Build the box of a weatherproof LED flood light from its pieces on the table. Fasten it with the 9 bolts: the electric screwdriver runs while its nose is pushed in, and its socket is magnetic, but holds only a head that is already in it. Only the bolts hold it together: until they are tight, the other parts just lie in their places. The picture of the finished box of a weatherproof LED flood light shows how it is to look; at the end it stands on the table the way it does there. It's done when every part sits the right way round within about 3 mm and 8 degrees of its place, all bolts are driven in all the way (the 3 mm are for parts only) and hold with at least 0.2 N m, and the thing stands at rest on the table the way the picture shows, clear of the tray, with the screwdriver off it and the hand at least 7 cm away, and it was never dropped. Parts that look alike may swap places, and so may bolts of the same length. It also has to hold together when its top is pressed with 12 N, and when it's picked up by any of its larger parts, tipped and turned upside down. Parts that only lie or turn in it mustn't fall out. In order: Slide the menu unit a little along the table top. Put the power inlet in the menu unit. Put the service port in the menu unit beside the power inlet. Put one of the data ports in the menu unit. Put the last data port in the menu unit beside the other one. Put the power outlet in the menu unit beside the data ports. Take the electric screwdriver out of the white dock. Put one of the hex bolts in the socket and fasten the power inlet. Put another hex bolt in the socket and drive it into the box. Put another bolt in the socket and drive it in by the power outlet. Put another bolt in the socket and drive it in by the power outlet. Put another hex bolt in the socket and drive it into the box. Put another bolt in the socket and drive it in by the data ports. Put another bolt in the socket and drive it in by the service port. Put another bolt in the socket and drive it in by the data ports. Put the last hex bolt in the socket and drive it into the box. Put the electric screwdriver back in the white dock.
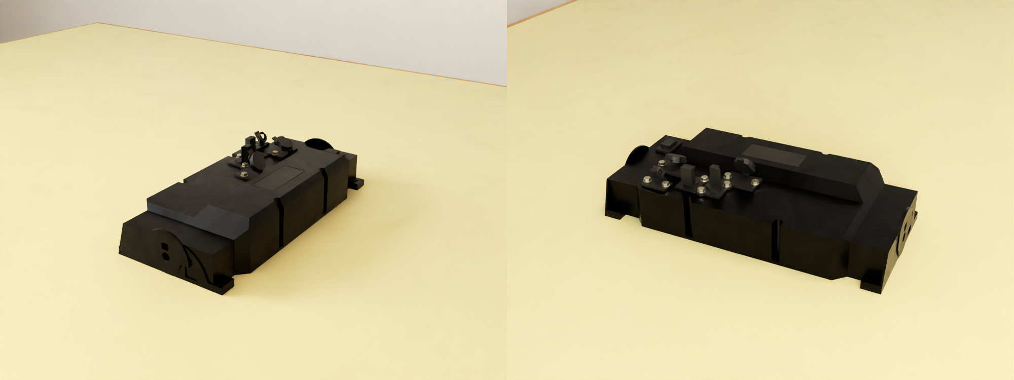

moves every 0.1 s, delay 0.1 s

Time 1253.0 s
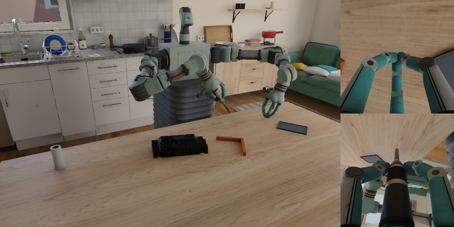C525 R562612539555580526480483597023t500479646i518509645m484508644e465592518 L628643554471596499560519578000t500507647i505497646m495497646e658575623

Rt502523488 L439496503482518511500
Rt502523488 L439496503481518510500
Rt502523488 L440497504480517509500
Rt502523488 L442498503481515508500
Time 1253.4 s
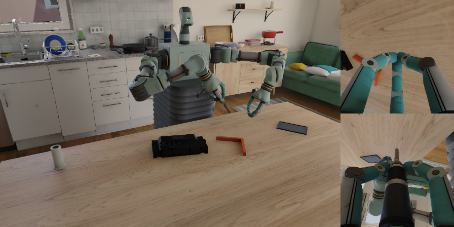C525 R562612539555580526480483597023t500479646i518509645m484508644e465592518 L607643554458590487571542557000t500507647i505497646m495497646e659581626

Rt502523488 L444498501483514507500
Rt502523488 L451498498487511505500e496511487
Rt502523488 L459498495491507504500
Rt502523488 L471498495495503502500
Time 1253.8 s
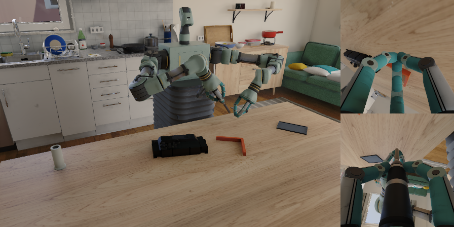C525 R562612539555580525481483597023t500479646i518509645m484508644e465592518 L589642554449583478575556536000t500507647i505497646m495497646e659586626

Rt502523488 L481496495
Rt502523488
Rt502523488 L496498499
Rt502523488
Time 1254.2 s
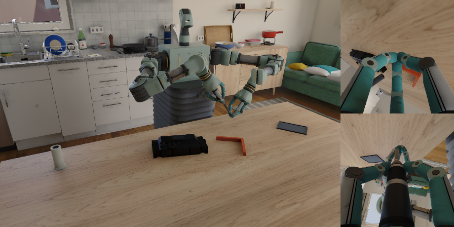C525 R562612539555580525481483597023t500479646i518509645m484508644e465593518 L582642552447581476574558533000t500507647i505497646m495497646e657587621

Rt502523488
Rt502523488 L499499501
Rt502523488
Rt502523488
Rt502523488
Rt502523488
Rt502523488
Rt502523488
Rt502523488
Rt502523488
Rt502523488
Rt502523488
Rt502523488
Rt502523488
Rt502523488
Rt502523488
Rt502523488
Rt502523488
Rt502523488
Rt502523488
Rt502523488
Rt502523488i474480480
Rt502523488
Rt502523488
Rt502523488
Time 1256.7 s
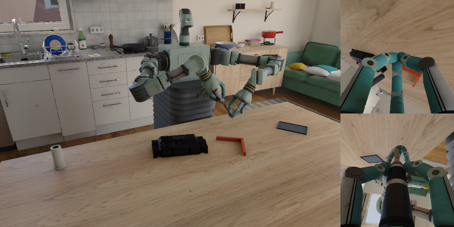C525 R562612539555580525480483597023t500479646i518509645m484508644e465593518 L582642552447581476574558533000t500507647i505497646m495497646e657587621

Rt502523488
Rt502523488
Rt502523488
Rt502523488
Rt502523488
Rt502523488
Rt502523488m519488487
Rt502523488
Rt502523488
Rt502523488
Rt502523488
Rt502523488
Rt502523488
Rt502523488
Rt502523488
Rt502523488
Rt502523488
Rt502523488
R500499502501501501500t502523488
R501500504502504502500t502523488
R502501507505508503500t502523488
R503503510507513505500t502523488
R504503512509516506500t502523488
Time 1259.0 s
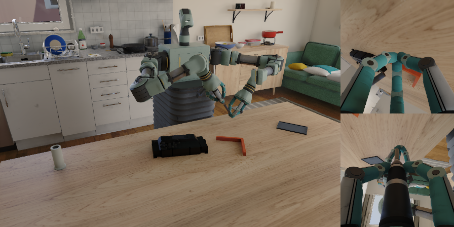C525 R562613540554580525487479597023t500479646i518509645m484508644e466593518 L582642552447581476574558533000t500507647i505497646m495497646e657587621

R505503513510517506500t502523488
R505502511509514505500t502523488
R503501508507510504500t502523488
R502500505504506502500t502523488
